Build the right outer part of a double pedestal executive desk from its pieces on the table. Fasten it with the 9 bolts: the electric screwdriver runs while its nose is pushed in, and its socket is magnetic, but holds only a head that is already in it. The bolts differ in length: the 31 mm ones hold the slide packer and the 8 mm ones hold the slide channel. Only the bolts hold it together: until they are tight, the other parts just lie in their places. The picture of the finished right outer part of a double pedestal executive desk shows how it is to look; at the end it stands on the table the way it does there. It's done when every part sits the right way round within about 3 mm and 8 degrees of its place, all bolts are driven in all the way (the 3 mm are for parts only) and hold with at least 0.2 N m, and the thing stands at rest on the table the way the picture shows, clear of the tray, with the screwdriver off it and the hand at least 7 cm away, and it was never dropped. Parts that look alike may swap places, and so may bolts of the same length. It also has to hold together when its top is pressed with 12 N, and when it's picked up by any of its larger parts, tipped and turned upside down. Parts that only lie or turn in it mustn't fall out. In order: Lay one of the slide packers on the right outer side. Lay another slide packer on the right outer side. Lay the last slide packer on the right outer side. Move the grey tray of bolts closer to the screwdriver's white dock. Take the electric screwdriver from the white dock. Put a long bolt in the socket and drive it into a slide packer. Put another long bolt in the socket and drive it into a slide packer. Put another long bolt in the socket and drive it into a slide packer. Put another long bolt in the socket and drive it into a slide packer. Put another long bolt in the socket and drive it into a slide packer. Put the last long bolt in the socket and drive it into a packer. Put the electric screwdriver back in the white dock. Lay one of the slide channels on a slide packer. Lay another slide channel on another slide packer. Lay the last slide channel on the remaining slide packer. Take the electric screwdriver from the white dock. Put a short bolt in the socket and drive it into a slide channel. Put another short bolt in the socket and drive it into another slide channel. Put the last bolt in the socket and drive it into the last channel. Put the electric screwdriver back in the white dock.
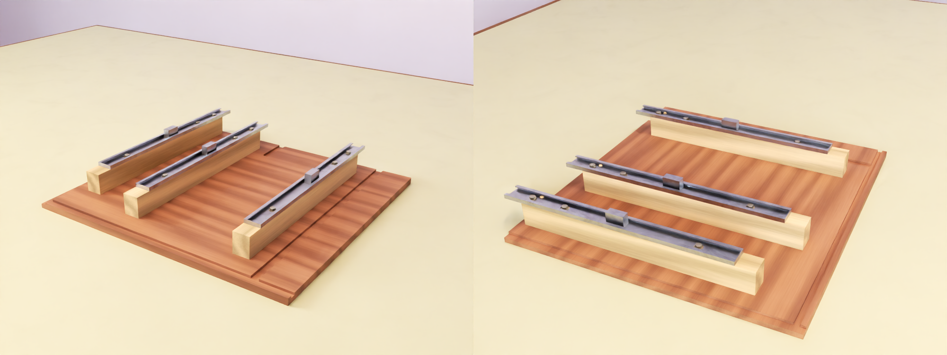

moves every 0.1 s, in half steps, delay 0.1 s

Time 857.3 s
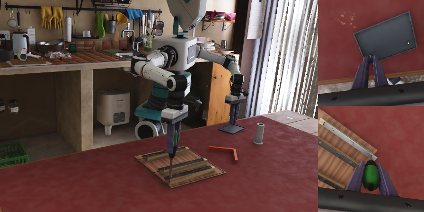C517 R521638556500600498448499415030e484568621 L620670739500600499419499442012e623590813

hold
hold
L498502499
L498506499
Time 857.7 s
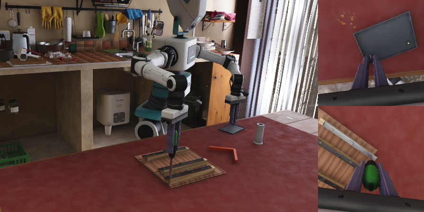C517 R521638556500600498448499415030e484568621 L620670739500600499419499442012e623590814

L500508500500502500500
L501510498
L500510500
L500508500
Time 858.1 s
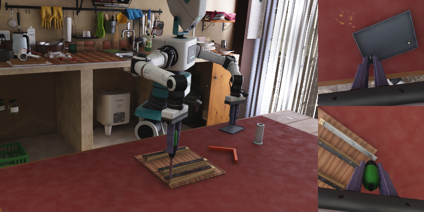C517 R521638556500600498448499415030e484568621 L620672739500600499418499443012e622591813

L500506500
hold
L501502498
L501502498500500500497
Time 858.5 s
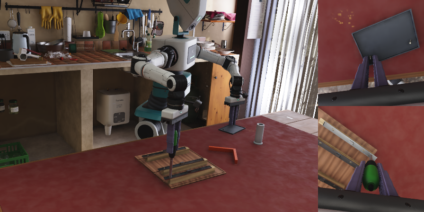C517 R521638556500600498448499415030e484568621 L620673739500600499418499443012e622592813

R504510500
hold
hold
L500502500500500500497
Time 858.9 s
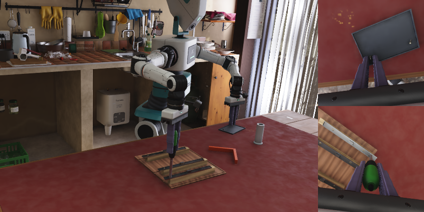C517 R521638556500600498448498415030e484568621 L620673739500600499418499443008e622592813

hold
hold
hold
L501500498500500500500
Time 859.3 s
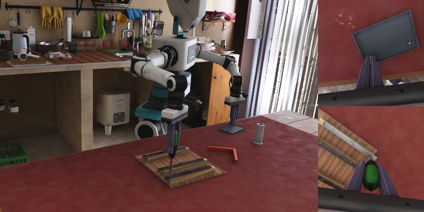C517 R521638556500600498448499415030e484568621 L620672739500600499418499443000e622592814

hold
hold
hold
hold
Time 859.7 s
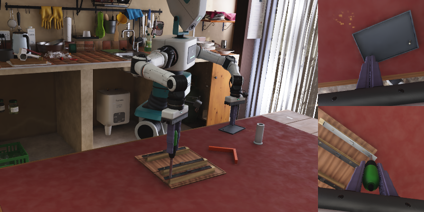C517 R521638556500600498448499415030e484568621 L620672739500600499418499443000e622592814

hold
L500502500500500500513
hold
hold
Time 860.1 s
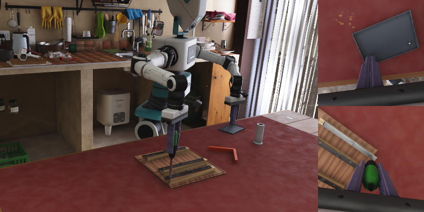C517 R521638556500600498448499415030e484568621 L620672739500600498418499443000e622592814

hold
L501500498
hold
L501498498
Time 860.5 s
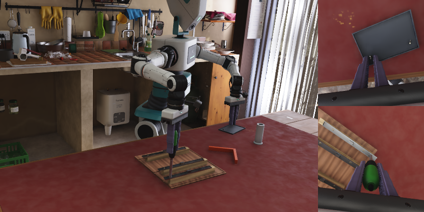C517 R521638556500600498448499415030e484568621 L620672739500600499418499443013e622592814

L501496498
L500492500
L500488500
L500488500
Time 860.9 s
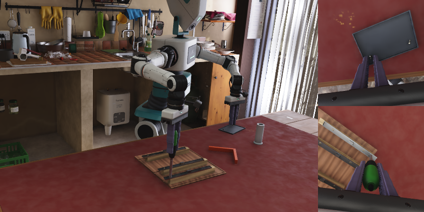C517 R521638556500600498448499415030e484568621 L620671739500600498418499443013e623591814

L500490500
L501494498
L501498498
hold
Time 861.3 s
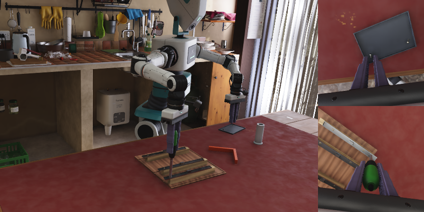C517 R521638556500600498448499415030e484568621 L620669739500600498418499443013e623590814

hold
hold
hold
hold
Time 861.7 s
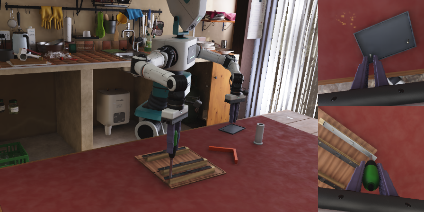C517 R521638556500600498448499415030e484568621 L620669739500600498418499443013e623590814

hold
hold
hold
hold
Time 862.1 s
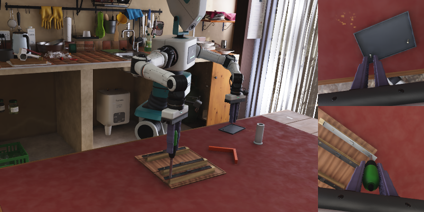C517 R521638556500600498448499415030e484568621 L620669739500600499418499443013e623590814

hold
hold
hold
hold
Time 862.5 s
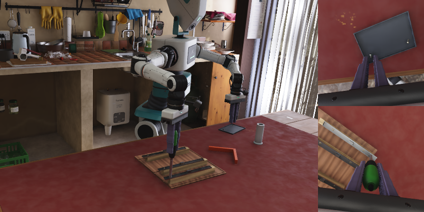C517 R521638556500600498448499415030e484568621 L620669739500600499418499443013e623590814

hold
hold
hold
L501502498502504501500
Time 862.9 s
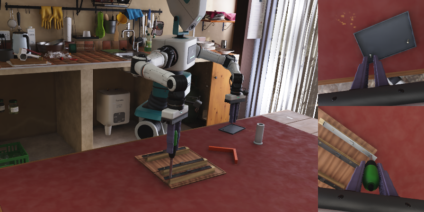C517 R521638556500600498448499415030e484568621 L620669739500600499418499443013e623590814

L501504498502510501500
L501506498502514501500
L501508498502516501500
L501510498500514500500
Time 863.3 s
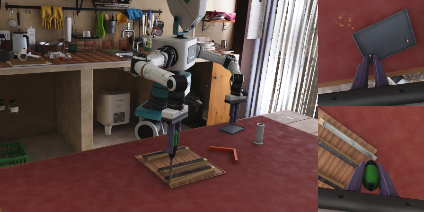C517 R521638556500600498448499415030e484568621 L620670739499600500414499449013e623590813

L501510498500508500500
L501510498
L501508498
L500508500
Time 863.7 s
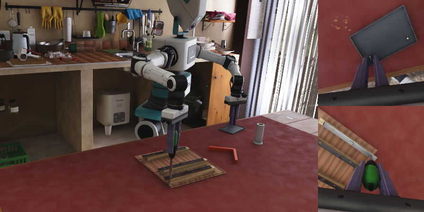C517 R521638556500600498448499415030e484568621 L620672739499600500411499454013e623591813

L500506500
hold
L501502498500500500497
hold
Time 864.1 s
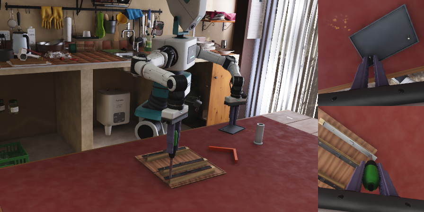C517 R521638556500600498448499415030e484568621 L620673739499600500411499454013e622591813

hold
R504510500 L501502498500502500496
hold
L498502499500500500497
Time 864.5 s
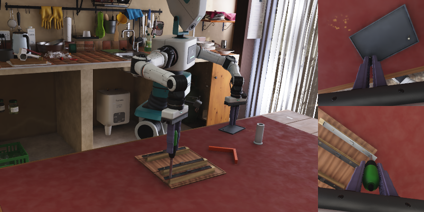C517 R521638556500600498448498415030e484568621 L621673739499600500411499455008e622591813

hold
hold
hold
hold
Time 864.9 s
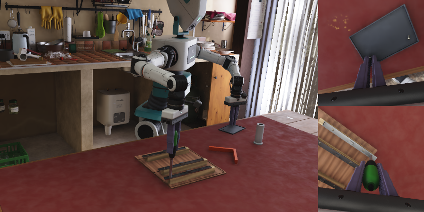C517 R521638556500600498448498415030e484568621 L621673739500600500411500454006e622591813

hold
hold
hold
hold
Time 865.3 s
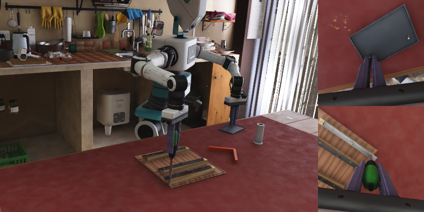C517 R521638556500600498448498415030e484568621 L621673739500600500411500454006e622591813

hold
L498500499
L499500497
L501500494
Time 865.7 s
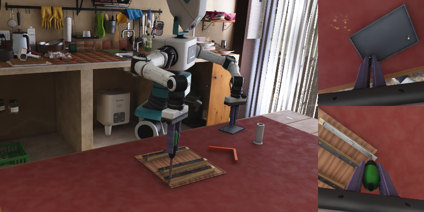C517 R521638556500600498448498415030e484568621 L620673739499600500411499455006e622591813

L504500486
L506500483
L506498483
L506498487
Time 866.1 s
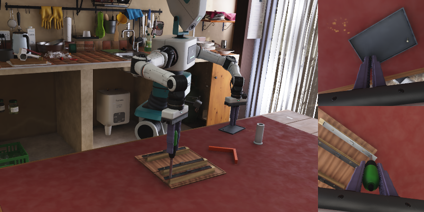C517 R521638556500600498448498415030e484568621 L621673736499600500411499454006e623592810

L503500493
L502502496501500498505
hold
L500500500500500500500
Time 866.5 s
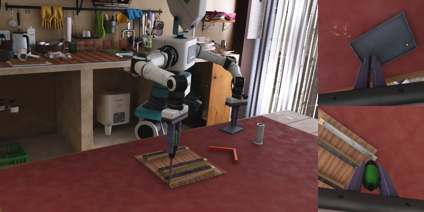C517 R521638556500600498448498415030e484568621 L621673735500600500411500454006e623592809

hold
hold
L501498498
L501492498
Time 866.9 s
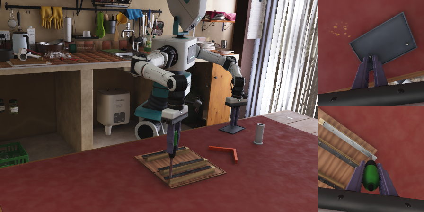C517 R521638556500600498448498415030e484568621 L621673735500600500411500454011e623591809

L500490500
L498494504
L498498505
L496500505
